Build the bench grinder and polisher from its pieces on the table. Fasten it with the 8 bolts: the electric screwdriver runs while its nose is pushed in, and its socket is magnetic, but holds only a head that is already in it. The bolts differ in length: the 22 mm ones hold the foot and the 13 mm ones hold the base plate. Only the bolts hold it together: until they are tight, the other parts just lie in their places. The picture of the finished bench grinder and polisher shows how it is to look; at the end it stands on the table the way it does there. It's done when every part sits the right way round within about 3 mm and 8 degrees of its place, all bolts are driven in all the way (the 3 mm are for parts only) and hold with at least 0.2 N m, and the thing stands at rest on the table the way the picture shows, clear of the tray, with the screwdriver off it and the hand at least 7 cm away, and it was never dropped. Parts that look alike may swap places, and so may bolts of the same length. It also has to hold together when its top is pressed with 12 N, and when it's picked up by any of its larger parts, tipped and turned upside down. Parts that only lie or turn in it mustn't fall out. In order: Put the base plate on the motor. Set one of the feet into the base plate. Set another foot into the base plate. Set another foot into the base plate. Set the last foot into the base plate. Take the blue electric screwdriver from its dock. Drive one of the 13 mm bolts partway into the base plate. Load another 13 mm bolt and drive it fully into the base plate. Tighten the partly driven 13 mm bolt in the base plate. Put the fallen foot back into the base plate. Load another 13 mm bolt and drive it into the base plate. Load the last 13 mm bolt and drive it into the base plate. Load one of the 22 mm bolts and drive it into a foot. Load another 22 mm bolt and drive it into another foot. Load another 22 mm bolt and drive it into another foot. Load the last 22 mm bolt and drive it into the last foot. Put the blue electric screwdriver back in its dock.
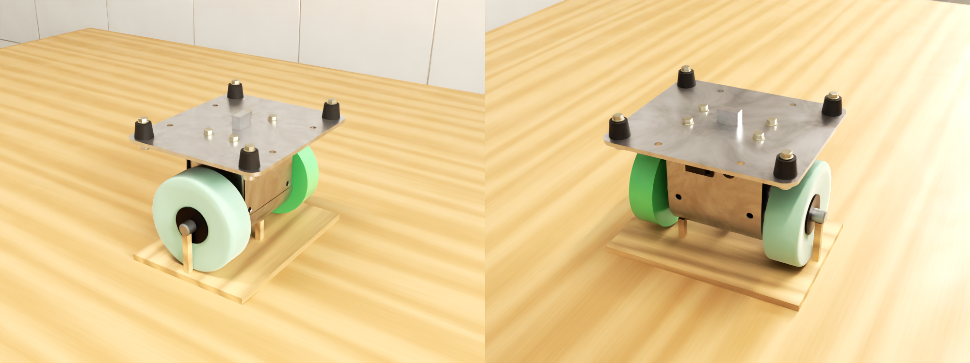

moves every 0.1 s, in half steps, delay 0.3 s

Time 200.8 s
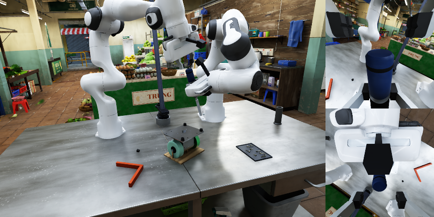C518 R524525472525597507432522430056e423471550 L528545476430513570567477571031e584489542

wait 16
R502506501
R504512501
R506524502
R510532503
R509536505
R509534505
R507528504
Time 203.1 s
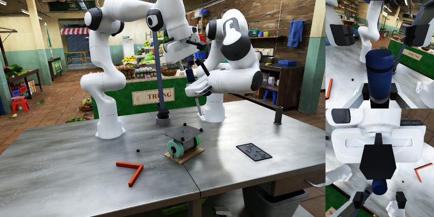C518 R525528472525597507432522430056e423471549 L528545476430513570567477571031e584489542

R506520502
R504512501
hold
R500500500
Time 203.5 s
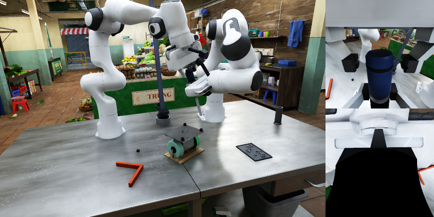C518 R527535473525597507432522430056e424471548 L527545476430513570567477571031e584489542

R501500498501500498460
R501500498501500498460
R500500500500500500460
R500500500500500500460
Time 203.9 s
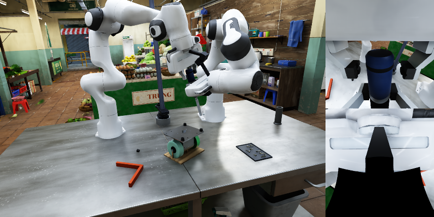C518 R527537473525597507432522430056e424471547 L528545476430513570567477571031e584489542

R500500500500500500465
L500500500
hold
hold
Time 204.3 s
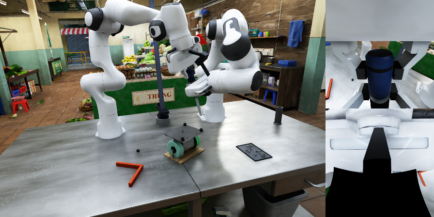C518 R528537473526596507432523430031e424471547 L528545476430513570567477571031e584489542

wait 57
L500500500500500500525
hold
hold
hold
hold
R494498498 L506498495
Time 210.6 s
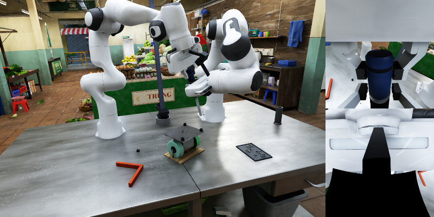C518 R527537473525596507432523430031e424471547 L528545476430513571567477571048e584489542

R487498496501502496500 L512498489
R473502492502504492500 L524498476
R457504489503504490500 L537498465498500499500
R440508484506506487500e488500542 L556506458490500497500
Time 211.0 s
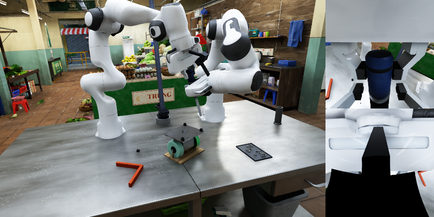C518 R527537473525596507432523430031e424471547 L528545476430513571567477571056e585489542

R425508480509508484500 L569520458483502495500
R416512475509510484500 L570538469476502491500
R414512474510510482500 L563554485470504489460
R413512476510510482500 L554558499468504488460
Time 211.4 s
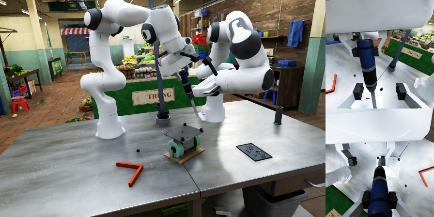C518 R519538471533594508432530433031e421471554 L536545469430516570567479571056e587493538

R411512476511510483500 L551560505467506486460
R413510478511508483500 L550558507465506483500
R415510477511508483500 L548560506465508483500
R425508478508508486500 L550562507467508484500
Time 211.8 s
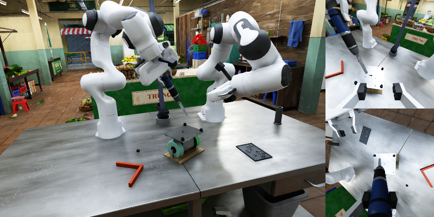C518 R500541466546588512433544440031e417471561 L550556465434535566568489573038e589494537

R439506482508506488500 L548562506467510484500
R457504489507504492500 L550562507468510482500
R473504494506502495500 L550560507468510482500
R487500496 L550560507468510482500
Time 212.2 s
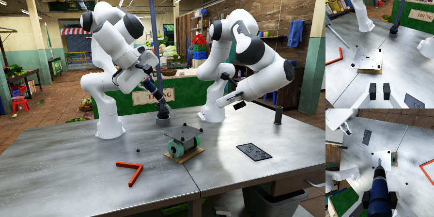C518 R482544461558580515436557448031e414472562 L561568466442557558571500571012e589489542

R494498498 L548560506468512482500
L546560505468512480500
L549560504468512480500
L549560504471512479500
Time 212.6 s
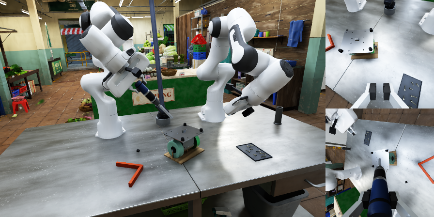C518 R476545459562577517437561451031e413471562 L572581467454575547577507564012e589485548

L549560504471512479500
L549560504471514479500
L549560504471514479500
L549560504471514477500e492500500
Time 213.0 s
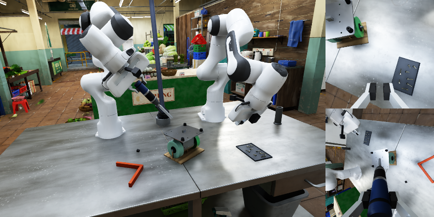C518 R476544459562577517437561451031e413471562 L583594468468589533583510554012e588483551

L548560506473514477500
L546568505475514478500
L543578504479512479500
L530580505484508485500
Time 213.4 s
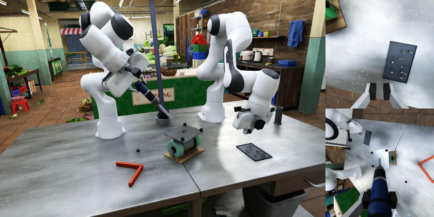C518 R476544459561577517437561451031e413471562 L593607469485598516590507543012e588482552

L515574505490504491500
L503556503
L499536502
L501516498498500499500
